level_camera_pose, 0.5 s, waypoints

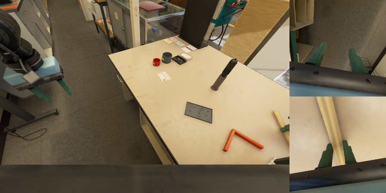R 720 548 210, 0 100 1, -96 0 29, 25. L -298 300 241, 0 100 0, -87 0 -49, 56. Base. Head 0 52. Camera 570, 0 79 62, 100 0 0
R680637302500600501404500529025 L426575310500600500413500451056 B500500500 E500500

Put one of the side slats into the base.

R667623304500600500400500507015
